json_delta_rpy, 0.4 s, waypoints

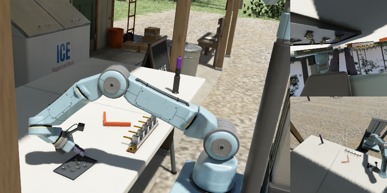R 560 64 41, -59 -48 -65, 64 -77 0, 14. Base. Camera -12 1024 720, 31 -88 -36, -93 -36 9

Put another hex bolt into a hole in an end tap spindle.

{"arm": {"position": {"x": 1.9, "y": 3.1, "z": -15.0}, "rotation": {"roll": -0.2, "pitch": -0.1, "yaw": -0.3}}, "base": {"forward": 0.0, "left": -0.2, "turn_left": 0.0}}
